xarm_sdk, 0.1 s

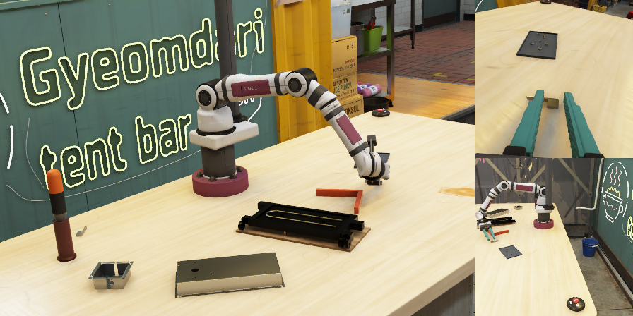R 367 299 28, -45 77 -46, 87 50 -1, 29. Camera 1545 -1274 748, -72 63 -31, 67 74 -7
arm.set_servo_cartesian([367.1, 299.0, 28.4, -179.3, -62.7, 119.4])
arm.set_gripper_position(306)

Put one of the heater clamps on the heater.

arm.set_servo_cartesian([367.0, 297.9, 21.7, -179.3, -62.7, 118.5])
